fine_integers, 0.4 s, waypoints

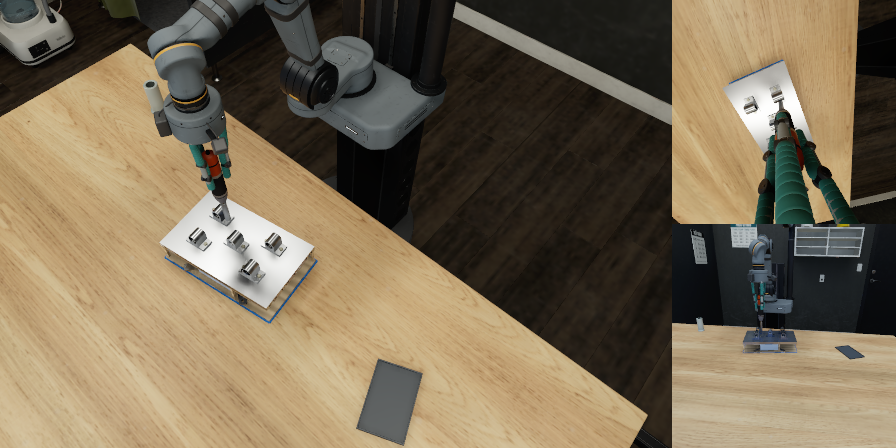R 513 40 235, 0 2 -100, -87 -50 -1, 33. Base. Camera 866 693 1080, -42 -38 -83, -67 74 0
51343,4009,23516,-27021,15661,136,3252,0,0,0

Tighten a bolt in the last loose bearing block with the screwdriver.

51347,4012,23108,-27037,15667,185,0,0,0,0
